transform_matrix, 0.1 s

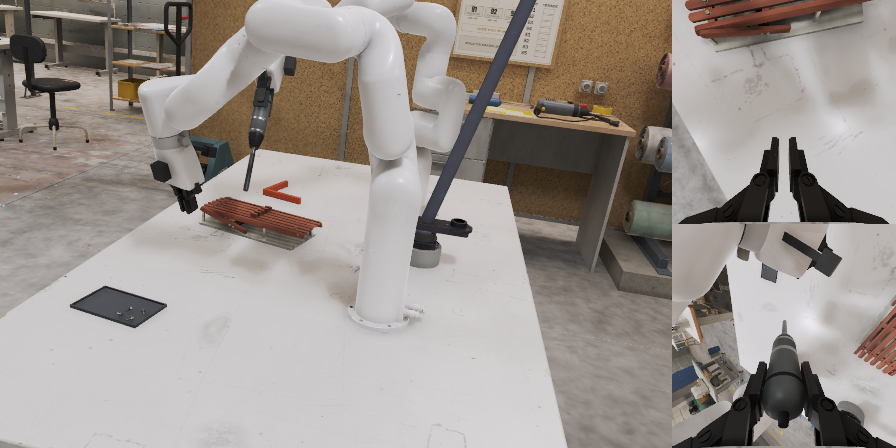R 393 117 361, -6 61 -79, 7 -79 -61, 35. L 530 203 131, -14 -28 -95, -91 42 0, 10. Camera -16 1429 593, 15 -93 -35, -97 -20 10
right matrix: 0.995 0.075 -0.061 0.393 0.096 -0.786 0.610 0.117 -0.002 -0.613 -0.790 0.361; gripper: 0.035
left matrix: -0.402 -0.905 -0.136 0.530 -0.860 0.425 -0.284 0.203 0.315 0.003 -0.949 0.131; gripper: 0.010

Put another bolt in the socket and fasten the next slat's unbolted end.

right matrix: 0.995 0.073 -0.063 0.397 0.096 -0.759 0.644 0.126 -0.001 -0.647 -0.762 0.357; gripper: 0.020
left matrix: -0.391 -0.916 -0.086 0.536 -0.898 0.401 -0.183 0.258 0.202 0.006 -0.979 0.127
